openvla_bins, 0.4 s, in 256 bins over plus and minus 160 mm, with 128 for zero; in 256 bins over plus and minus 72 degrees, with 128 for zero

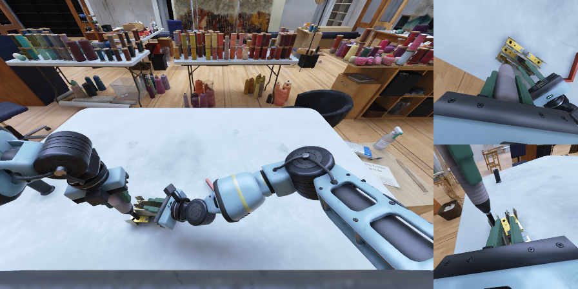R -234 211 507, -91 7 41, 26 -68 68, 16. L -288 166 425, 0 70 71, 95 -23 23, 36. Base. Head 0 45. Camera 600, 0 -71 -71

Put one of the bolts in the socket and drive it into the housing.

128 128 128 128 128 128 38 129 128 129 128 128 128 1 128 128 128 128 128
